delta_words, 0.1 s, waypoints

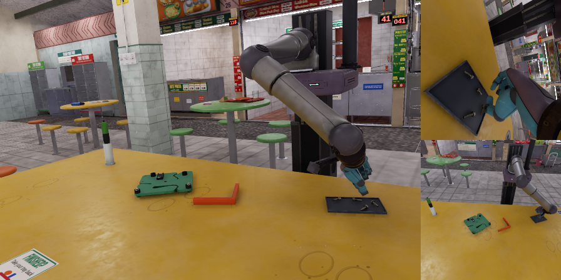R 405 388 889, 46 89 -1, 10 -4 99, 7, tips 18 31 106, 18 63 108, 6 44 74, -10 40 66, -22 39 60. Base. Camera 421, -2 22 98, 100 8 0

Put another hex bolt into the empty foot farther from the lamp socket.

R left 6 down 4 away 1 tipright 12t500500501i500500500m500500500r500501499l500500500 B500500500
